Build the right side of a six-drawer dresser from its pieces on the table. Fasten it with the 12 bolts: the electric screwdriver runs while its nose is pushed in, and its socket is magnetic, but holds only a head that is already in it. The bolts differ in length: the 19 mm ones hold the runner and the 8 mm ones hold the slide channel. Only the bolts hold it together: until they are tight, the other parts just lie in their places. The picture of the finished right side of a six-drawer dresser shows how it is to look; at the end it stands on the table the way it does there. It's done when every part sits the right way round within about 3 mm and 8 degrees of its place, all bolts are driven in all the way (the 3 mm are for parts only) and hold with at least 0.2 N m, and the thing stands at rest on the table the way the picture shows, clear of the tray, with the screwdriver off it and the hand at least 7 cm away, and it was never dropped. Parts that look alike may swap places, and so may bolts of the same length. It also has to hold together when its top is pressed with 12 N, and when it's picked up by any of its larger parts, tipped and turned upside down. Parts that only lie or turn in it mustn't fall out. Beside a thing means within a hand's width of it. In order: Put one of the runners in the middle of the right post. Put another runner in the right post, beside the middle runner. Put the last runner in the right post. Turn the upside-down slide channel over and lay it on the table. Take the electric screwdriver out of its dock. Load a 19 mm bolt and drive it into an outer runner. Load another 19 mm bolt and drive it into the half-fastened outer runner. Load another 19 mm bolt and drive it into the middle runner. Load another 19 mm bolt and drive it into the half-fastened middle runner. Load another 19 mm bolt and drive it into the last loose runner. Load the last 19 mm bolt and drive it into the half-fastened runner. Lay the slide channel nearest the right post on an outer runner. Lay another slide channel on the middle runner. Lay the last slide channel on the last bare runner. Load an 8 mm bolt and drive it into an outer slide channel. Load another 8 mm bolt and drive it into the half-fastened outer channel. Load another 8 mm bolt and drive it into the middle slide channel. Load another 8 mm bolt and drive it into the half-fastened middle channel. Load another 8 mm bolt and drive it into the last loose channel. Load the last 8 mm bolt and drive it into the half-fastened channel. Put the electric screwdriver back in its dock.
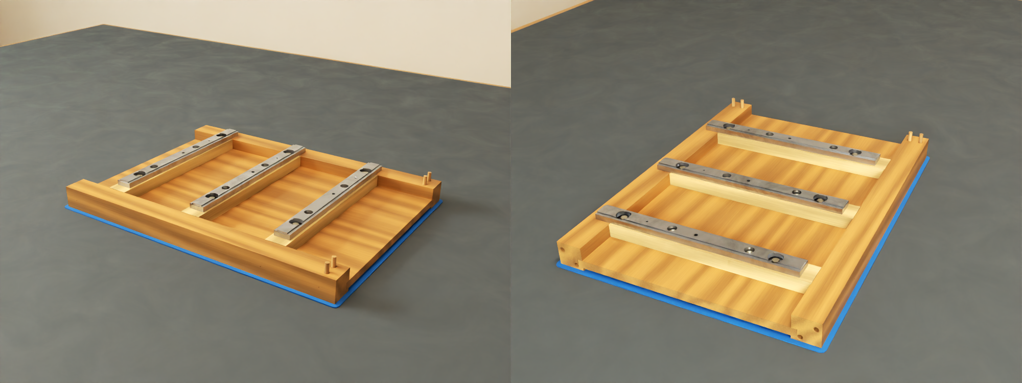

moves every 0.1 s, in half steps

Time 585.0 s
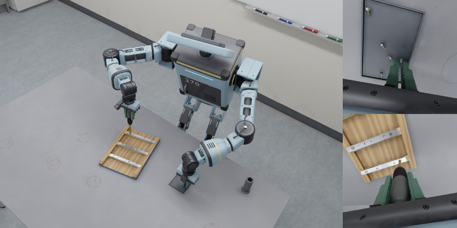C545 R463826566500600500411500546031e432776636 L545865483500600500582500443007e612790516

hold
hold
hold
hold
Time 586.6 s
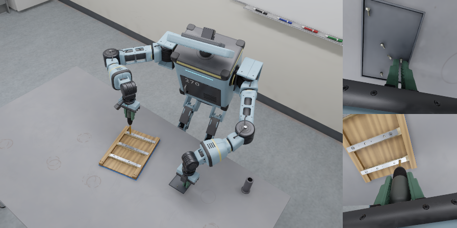C545 R463826566500600500411500546031e432776636 L545865483500600500582500443007e612790516

hold
hold
hold
hold
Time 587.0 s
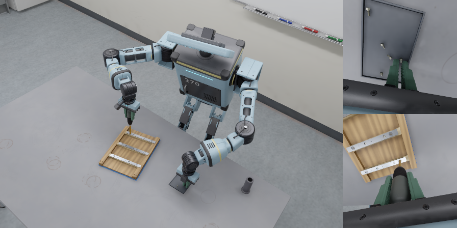C545 R463826566500600500411500546031e432776636 L545865483500600500582500443007e612790516

hold
hold
hold
hold
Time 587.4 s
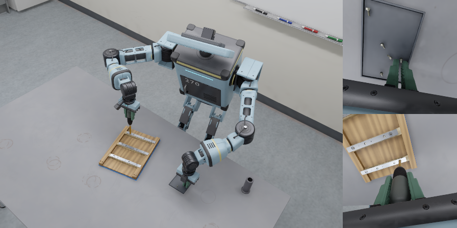C545 R463826566500600500411500546031e432776636 L545865483500600500582500443007e612790516

hold
hold
hold
hold
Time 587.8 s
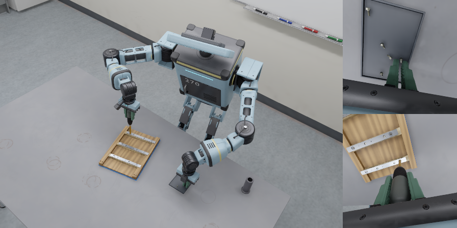C545 R463826566500600500411500546031e432776636 L545865483500600500582500443007e612790516

hold
hold
hold
hold
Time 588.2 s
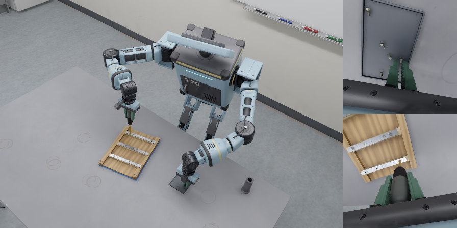C545 R463826566500600500411500546031e432776636 L545865483500600500582500443007e612790516

hold
hold
hold
hold
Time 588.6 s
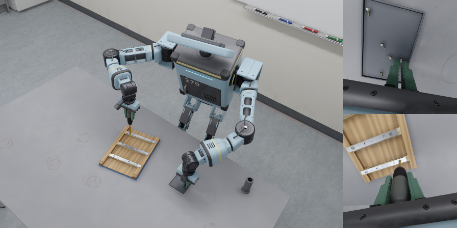C545 R463826566500600500411500546031e432776636 L545865483500600500582500443007e612790516

hold
L500502500500500500493
R500498500
R500492500
